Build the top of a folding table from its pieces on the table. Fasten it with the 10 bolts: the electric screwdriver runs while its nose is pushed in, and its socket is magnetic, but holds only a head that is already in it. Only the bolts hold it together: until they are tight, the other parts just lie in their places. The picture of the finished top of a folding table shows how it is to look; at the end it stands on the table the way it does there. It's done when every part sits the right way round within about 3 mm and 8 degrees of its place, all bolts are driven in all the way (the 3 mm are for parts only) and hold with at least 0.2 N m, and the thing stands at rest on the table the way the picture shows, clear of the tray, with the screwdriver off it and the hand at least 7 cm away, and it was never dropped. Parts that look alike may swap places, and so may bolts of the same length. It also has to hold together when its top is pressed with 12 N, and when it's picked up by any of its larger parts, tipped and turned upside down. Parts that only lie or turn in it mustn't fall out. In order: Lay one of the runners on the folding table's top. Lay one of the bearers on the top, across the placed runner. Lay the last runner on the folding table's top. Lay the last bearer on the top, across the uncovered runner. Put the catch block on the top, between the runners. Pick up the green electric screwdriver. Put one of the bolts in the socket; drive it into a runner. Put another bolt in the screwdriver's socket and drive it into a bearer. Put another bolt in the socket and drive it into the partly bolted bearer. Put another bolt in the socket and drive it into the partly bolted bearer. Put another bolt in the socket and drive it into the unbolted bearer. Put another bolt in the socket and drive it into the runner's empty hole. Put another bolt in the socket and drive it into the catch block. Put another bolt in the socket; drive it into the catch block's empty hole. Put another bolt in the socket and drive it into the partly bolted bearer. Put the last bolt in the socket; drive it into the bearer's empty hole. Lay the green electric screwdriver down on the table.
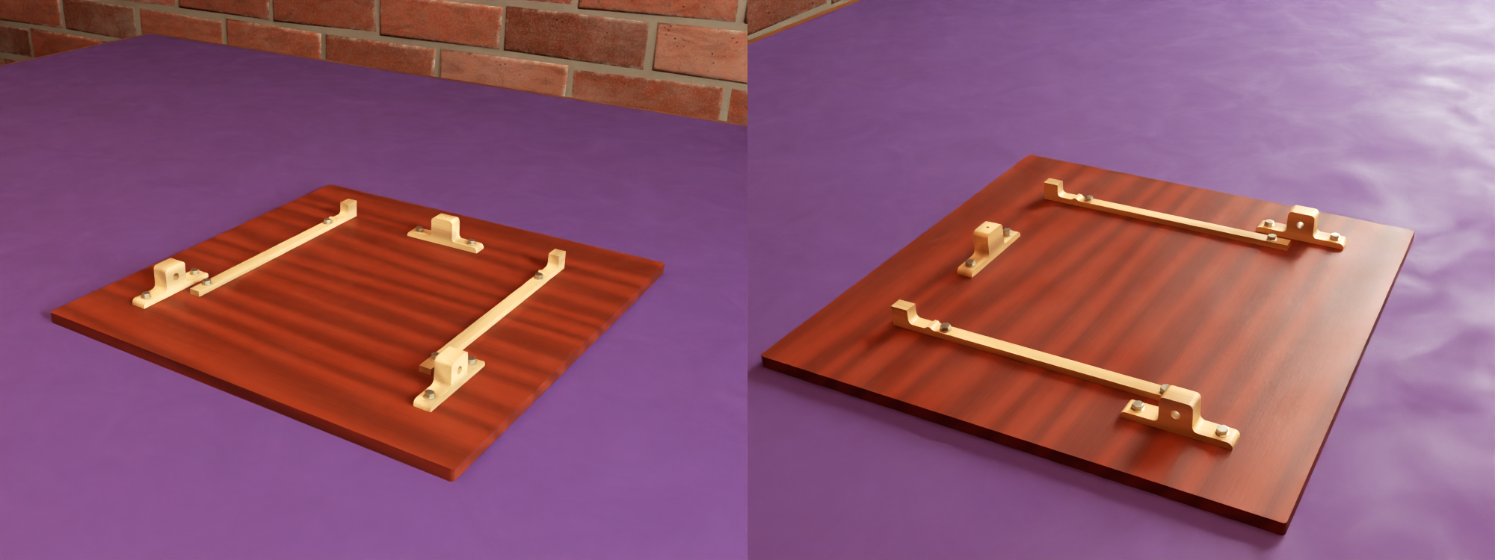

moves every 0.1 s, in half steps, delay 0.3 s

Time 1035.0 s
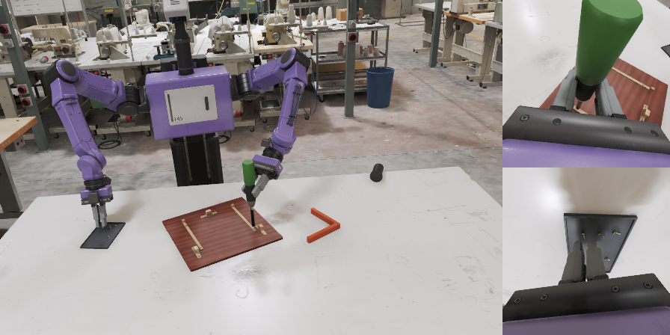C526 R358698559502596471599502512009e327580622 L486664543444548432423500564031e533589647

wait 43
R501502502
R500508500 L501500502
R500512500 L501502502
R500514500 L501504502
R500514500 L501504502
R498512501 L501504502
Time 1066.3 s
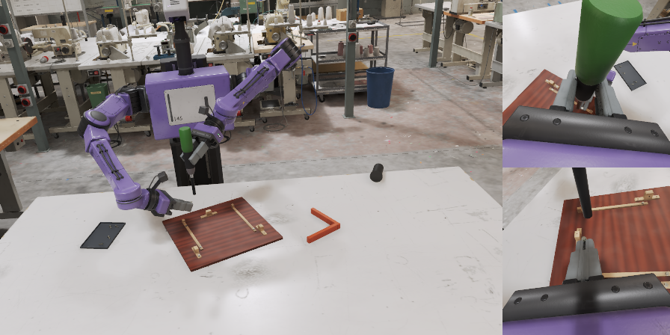C526 R437684556572549549556499417002e356619597 L437639556441548435426501567031e526582645

hold
R498498501
L501498502
hold
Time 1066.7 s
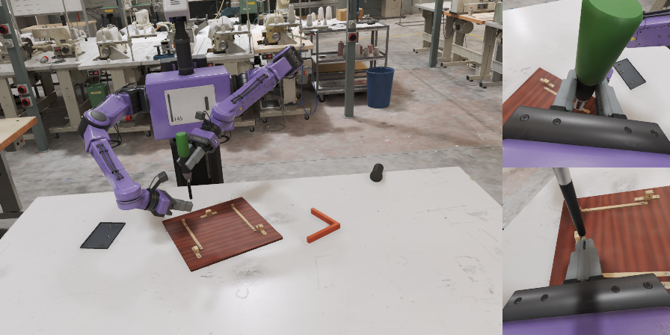C526 R437684556572549549556499417002e356619597 L435643556441548435426501567031e527586643

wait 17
L500502500
L498506501
L498508501
L498506501
L501504502
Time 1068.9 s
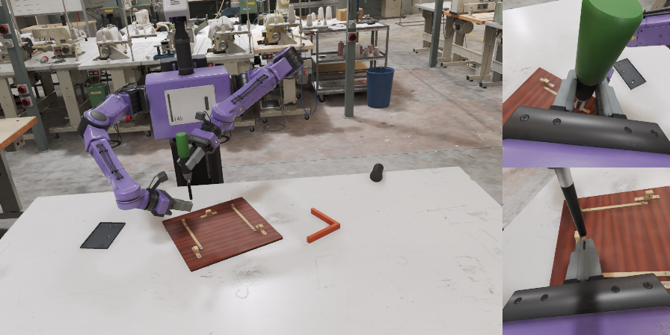C526 R437684556572549549556499417002e356619597 L435643556441548435426501567031e527587643

L501504502
L501504502
L498506501
hold
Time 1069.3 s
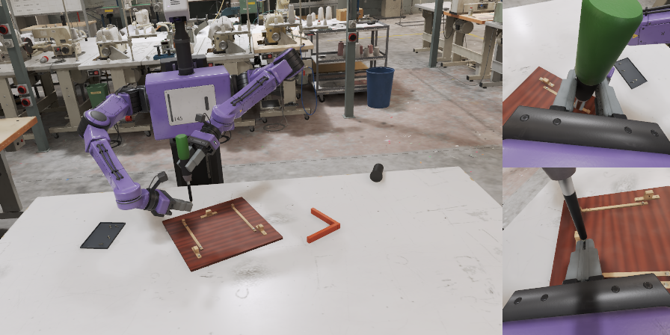C526 R437684556572549549556499417002e356619597 L435645556441548435426501567031e528588642

hold
hold
hold
hold
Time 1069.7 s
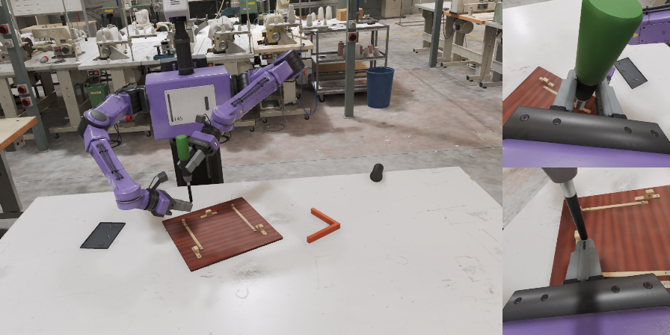C526 R437684556572550549556499417002e356619597 L435645556441548435426501567031e528589642

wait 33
R501500502500500500514
R501500502500500500511
hold
hold
